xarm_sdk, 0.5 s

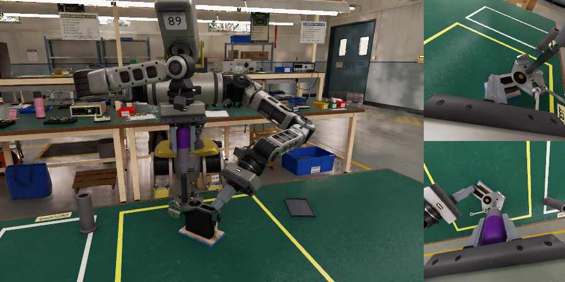R 466 -17 1012, 0 -1 -100, 17 -98 0, 36. L 518 67 865, 35 -72 -59, -90 -44 0, 0. Base. Camera 1174 -16 1234, -95 10 -28, 11 99 -1
right.set_servo_cartesian([466.0, -17.0, 1011.7, 179.7, 0.2, 10.0])
right.set_gripper_position(275)
left.set_servo_cartesian([518.2, 67.5, 864.9, -179.8, -53.6, -64.3])
left.set_gripper_position(0)
base.move(0.0, 0.0, 0.0)

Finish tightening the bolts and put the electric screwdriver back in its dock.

right.set_servo_cartesian([468.1, -16.1, 1026.6, 180.1, -0.1, 10.0])
right.set_gripper_position(200)
left.set_servo_cartesian([517.0, 67.8, 856.0, -180.6, -52.6, -63.9])
